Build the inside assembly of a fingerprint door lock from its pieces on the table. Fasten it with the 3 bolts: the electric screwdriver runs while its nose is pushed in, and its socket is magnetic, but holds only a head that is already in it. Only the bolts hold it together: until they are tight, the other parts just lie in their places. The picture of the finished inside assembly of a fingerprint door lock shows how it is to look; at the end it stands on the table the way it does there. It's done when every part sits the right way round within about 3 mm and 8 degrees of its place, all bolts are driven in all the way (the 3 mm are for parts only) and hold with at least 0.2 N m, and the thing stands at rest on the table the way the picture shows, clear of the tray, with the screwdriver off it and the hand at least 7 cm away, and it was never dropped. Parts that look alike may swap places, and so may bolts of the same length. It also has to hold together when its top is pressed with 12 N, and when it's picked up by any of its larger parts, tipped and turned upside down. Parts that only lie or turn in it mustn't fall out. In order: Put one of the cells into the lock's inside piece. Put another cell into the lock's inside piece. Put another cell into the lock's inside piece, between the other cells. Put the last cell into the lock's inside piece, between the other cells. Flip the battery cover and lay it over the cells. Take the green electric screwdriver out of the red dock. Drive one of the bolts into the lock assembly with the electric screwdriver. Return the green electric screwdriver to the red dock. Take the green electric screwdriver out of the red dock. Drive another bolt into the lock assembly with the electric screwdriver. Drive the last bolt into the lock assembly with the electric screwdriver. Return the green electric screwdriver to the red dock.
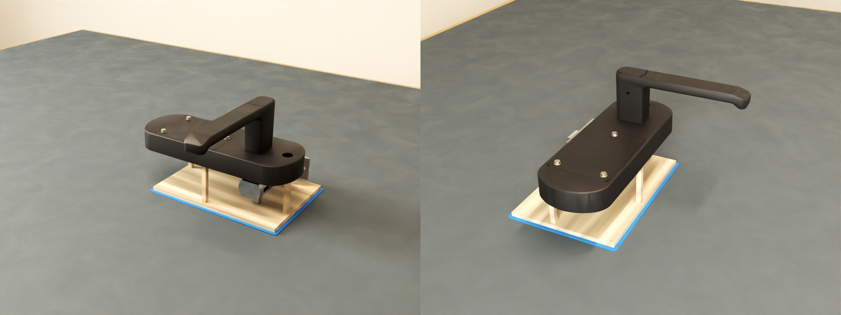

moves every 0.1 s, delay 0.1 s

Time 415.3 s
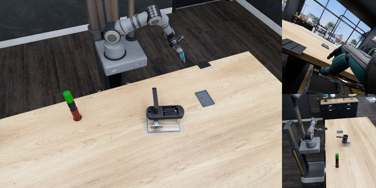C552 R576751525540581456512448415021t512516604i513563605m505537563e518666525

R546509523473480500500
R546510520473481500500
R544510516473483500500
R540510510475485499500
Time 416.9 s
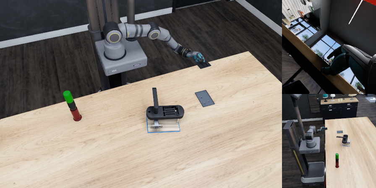C552 R608757525560549437536413467021t512516604i513563605m505537563e520701539

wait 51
Rt501501500
Rt501505500i500495500
hold
Rt500505500i500495500
Rt500504500i500495500
Rt500504500i500495500
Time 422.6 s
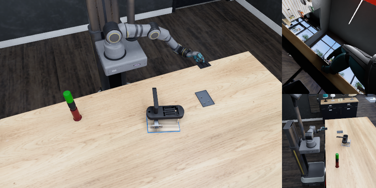C552 R608757525560549437536413467013t513521604i513558605m505537563e520701539

Rt500504500i500495500
Rt500504500i500495500
Rt499504500i500495500
Rt499504500i500495500
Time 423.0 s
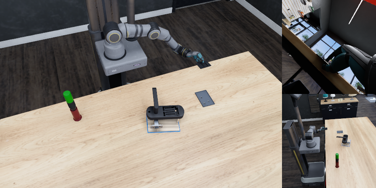C552 R608757525560549437536413467006t513526605i513552606m505537563e520701539

Rt500504500i501494500
Rt500505500i501494500
Rt500505500i500496500
R499499499t500501500i500497499
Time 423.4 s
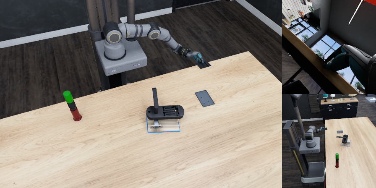C552 R608757525560549437536413467000t513530605i514547606m505537563e520701539

Rt500505498i501493497m500500499
Rt501508497i502489496m500500497
Ri502490497
Ri502490497m500500497
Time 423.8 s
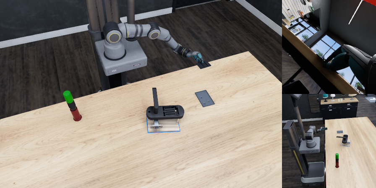C552 R608757525560549437536413467000t513531604i514546606m506537561e520701539

Rm500500497
hold
Rm500500497
hold
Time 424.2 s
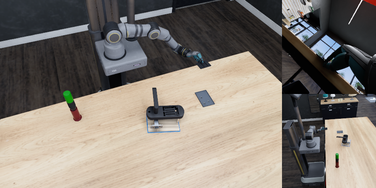C552 R608757525560549437536413467000t513532604i514546606m506537557e520701539

Rm500500497
hold
Rm500500498
Rm500501498
hold
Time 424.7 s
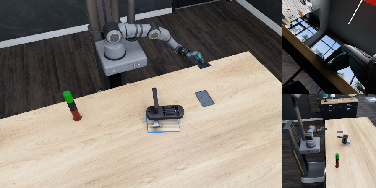C552 R608757525560549437536413467000t513532604i514546606m506537554e520701539

hold
hold
hold
hold
hold
hold
Ri501490496
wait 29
R500499499
R500497500
R499492500
R499487501
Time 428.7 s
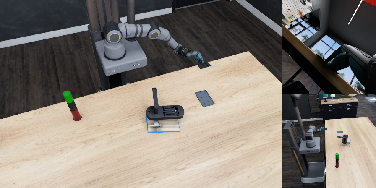C552 R608757525560549437536413467000t513532604i514545606m506538553e520700539

R499480501500499500500
R500473500500498501500
R504467495500495504500t500507498
R508463489500492509500
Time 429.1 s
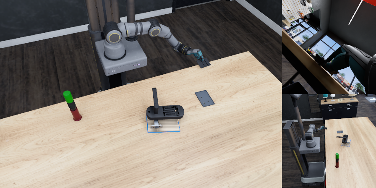C552 R608751526561549437536413467000t513532604i514543605m506538553e521694539

R513461482500486514500
R515460477499481518500
R514463474498478520500
R511468474497477521500t501506498
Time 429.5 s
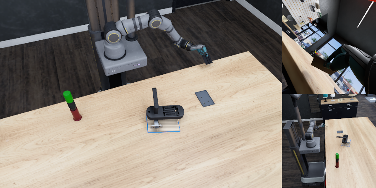C552 R612738521562557446553419474000t512533604i514543605m506538553e520674532

R507473475495476522500
R503477475493476522500
R497480473491477523500
R492484471489479523500
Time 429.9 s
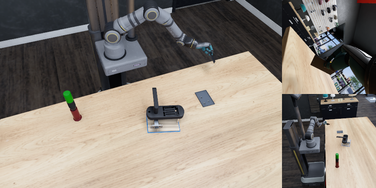C552 R616728513559570459576435497000t513533604i514543605m506538553e514656523

R487487468488480523500
R483491465486481523500i501494498
R479494461485483524500
R476496458483484524500
